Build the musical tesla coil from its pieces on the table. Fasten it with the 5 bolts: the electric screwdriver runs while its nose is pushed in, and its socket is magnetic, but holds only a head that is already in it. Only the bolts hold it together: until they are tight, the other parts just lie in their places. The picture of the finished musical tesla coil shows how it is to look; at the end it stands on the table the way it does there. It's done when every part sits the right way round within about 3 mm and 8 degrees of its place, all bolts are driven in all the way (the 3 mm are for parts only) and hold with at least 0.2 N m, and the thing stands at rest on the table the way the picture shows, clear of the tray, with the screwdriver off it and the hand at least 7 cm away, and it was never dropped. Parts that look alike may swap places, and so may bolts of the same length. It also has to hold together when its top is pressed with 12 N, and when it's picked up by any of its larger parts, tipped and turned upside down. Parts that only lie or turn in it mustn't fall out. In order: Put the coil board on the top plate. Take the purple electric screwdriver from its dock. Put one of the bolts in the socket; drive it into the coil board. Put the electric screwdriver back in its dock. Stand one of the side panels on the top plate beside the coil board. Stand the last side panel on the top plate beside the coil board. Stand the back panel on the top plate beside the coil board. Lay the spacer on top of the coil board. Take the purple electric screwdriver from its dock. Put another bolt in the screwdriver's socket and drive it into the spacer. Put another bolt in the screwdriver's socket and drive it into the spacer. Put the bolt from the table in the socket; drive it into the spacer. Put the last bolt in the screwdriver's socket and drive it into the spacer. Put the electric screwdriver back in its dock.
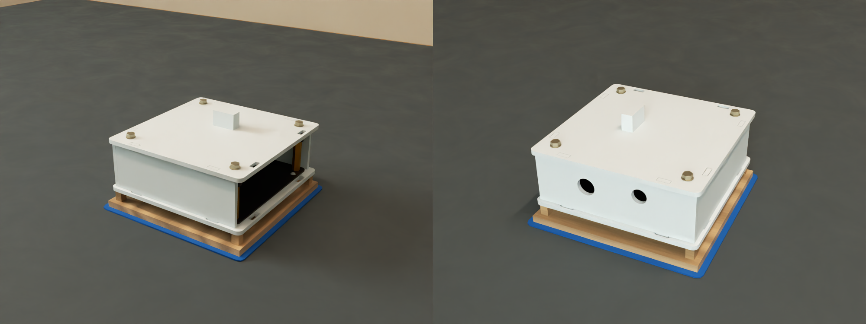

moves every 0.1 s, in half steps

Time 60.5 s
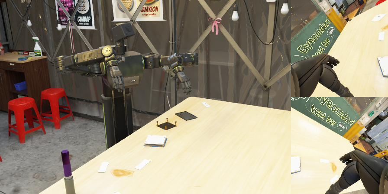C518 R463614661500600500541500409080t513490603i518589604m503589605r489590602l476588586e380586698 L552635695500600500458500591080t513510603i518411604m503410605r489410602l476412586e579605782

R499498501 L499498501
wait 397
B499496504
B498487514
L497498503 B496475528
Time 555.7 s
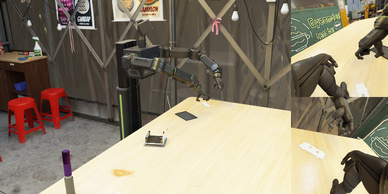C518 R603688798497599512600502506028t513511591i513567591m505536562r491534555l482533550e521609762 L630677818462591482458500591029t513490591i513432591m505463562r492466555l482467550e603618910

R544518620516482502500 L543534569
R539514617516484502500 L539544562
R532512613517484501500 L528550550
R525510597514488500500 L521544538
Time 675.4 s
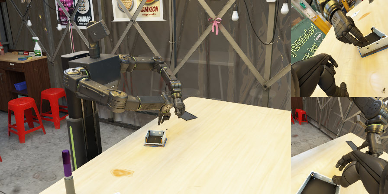C518 R517679685472595510537501593020t513522604i520556605m505556605r491534555l482533550e462620621 L546679704501600500482501598030t513490591i513431592m505463562r492466555l482467550e519612794

hold
L497498500
hold
hold
B500496500
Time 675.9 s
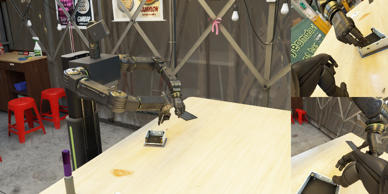C518 R517679685472595510537501593020t513522604i520556605m505556605r491534555l482533550e462620621 L546678704501600500482501598030t513490591i513431592m505463562r492466555l482467550e519612794

B501489500
B501481500
B502472500
B502464500
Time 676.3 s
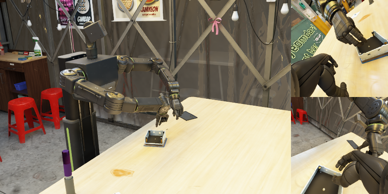C518 R513679677472595510537501593020t513522604i520556605m505556605r491534555l482533550e458620614 L541679696500600499482501598030t513490591i513431592m505463562r492466555l482467550e515612788

B503457500
R496498498 B503450499
B504444499
B504440500
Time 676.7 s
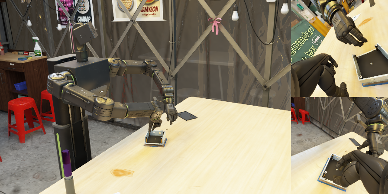C518 R503679661472595510537501593020t513522604i520556605m505556605r491534555l482533550e447620596 L531679680501600499482501598030t513490591i513431592m505463562r492466555l482467550e504612769

B504436500
B504432499
B504430499
B504429500
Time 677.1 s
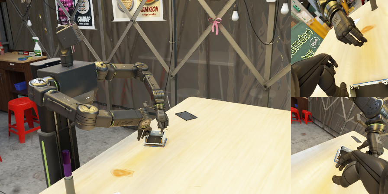C518 R488679636472595510538501593020t513522604i520556605m505556605r491534555l482533550e432620571 L516678655501600500482500598030t513490591i513431592m505463562r492466555l482467550e489612745

B505428500
B505429499
B504432499
B504435500
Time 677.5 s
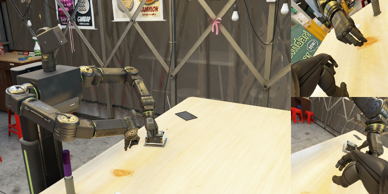C518 R470679606472595511538501593020t513522604i520556605m505556605r491534555l482533550e416620545 L499678625501600500482500598030t513490591i513431592m505463562r492466555l482467550e474612719

B504439500
B504444499
B503450499
B503456500
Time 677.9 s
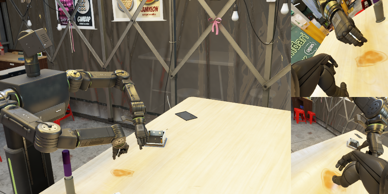C518 R458679586472595511538501593020t513522604i520556605m505556605r491534555l482533550e403620525 L486678605501600500482500598030t513490591i513431592m505463562r492466555l482467550e461612698

B502463500
B502471500
B501479500
B501488500
